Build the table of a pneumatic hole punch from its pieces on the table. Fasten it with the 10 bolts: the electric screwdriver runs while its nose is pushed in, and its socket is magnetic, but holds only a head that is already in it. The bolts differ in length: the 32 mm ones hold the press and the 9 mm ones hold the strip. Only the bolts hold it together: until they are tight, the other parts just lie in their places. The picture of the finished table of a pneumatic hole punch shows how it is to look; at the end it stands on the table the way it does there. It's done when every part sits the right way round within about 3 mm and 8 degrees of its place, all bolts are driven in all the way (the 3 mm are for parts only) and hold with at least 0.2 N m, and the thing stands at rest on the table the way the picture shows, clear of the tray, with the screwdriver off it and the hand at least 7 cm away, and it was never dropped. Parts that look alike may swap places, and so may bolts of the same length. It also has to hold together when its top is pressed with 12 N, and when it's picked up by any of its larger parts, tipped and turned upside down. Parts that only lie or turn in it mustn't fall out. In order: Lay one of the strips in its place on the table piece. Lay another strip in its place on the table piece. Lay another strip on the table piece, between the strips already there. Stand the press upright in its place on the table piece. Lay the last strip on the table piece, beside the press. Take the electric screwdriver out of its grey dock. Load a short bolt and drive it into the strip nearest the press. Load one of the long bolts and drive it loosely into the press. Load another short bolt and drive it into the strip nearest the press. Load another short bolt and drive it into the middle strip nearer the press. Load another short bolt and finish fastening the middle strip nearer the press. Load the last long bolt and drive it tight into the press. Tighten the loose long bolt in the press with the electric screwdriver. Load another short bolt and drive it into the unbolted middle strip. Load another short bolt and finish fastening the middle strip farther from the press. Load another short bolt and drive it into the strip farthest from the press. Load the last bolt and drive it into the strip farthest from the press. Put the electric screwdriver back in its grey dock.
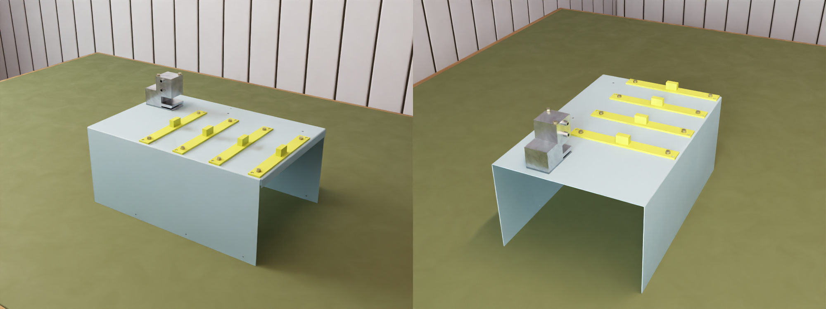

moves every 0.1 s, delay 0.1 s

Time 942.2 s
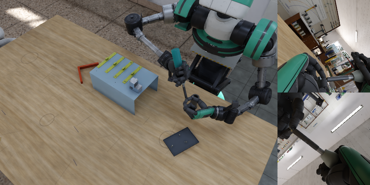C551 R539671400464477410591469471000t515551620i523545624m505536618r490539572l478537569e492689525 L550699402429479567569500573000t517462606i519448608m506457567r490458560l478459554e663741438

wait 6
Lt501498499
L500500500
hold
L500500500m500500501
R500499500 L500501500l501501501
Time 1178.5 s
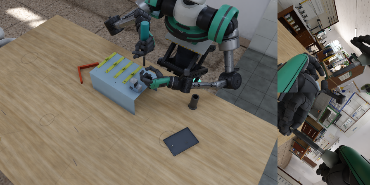C551 R497657425441509420581511442000t515552619i523544623m505536618r490539572l478537569e463695532 L504689438429478567569499572002t517466606i518440608m506457574r490460566l479461560e625734458

R501499502503498501500 L509504493
R500500505507496502500 L513504489
R498503508513492505500 L514504487497499498500
R495506512518488507500 L512506489495499496500
R494508516519485507500 L514509486490499491500
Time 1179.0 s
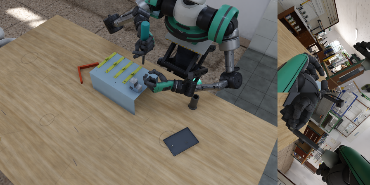C551 R497658426445514417583520448000t515552619i523544623m505536618r490539572l478537569e462691533 L508691433429480567568500573002t517466606i518440608m506457574r490460566l479461560e628734460

R494510518518484505500 L518513480486498487500
R493515522516483504500 L524516473482497483500
R491519527513482503500 L527519469481497480500
R490520528510482502500 L527520468480497479500
R492519526507484500500 L526520471481496479500e523470485
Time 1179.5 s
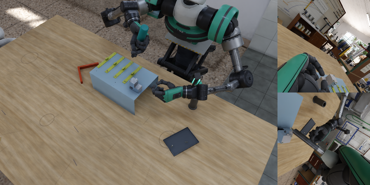C551 R495666437468533411590539482000t515552619i523544623m505536618r490539572l478537569e457687541 L518700422425515565566503575002t517466606i518440608m506457574r490460566l479461560e638725452

R492521527505485499500 L522519475484496482500
R491526532505485498500 L518517480488496484500
R489529537503483498500 L517517481488496484500
R488531540502483497500 L520518478487495481500
R489531538501484497500 L523519475487494479500
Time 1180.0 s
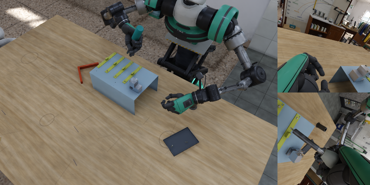C551 R491679452494540408591539511000t515552619i523544623m505536618r490539572l478537569e455696556 L529712408433554550561504579002t517466606i518440608m506457574r490460566l479461560e646713447

R491531533501487497500 L523520474488493479500
R494527521501492498500e503507530 L521519477489493481500
R498521510501496499500 L518516481491493483500
R500512503 L519515480492492482500
L521519477491491480500
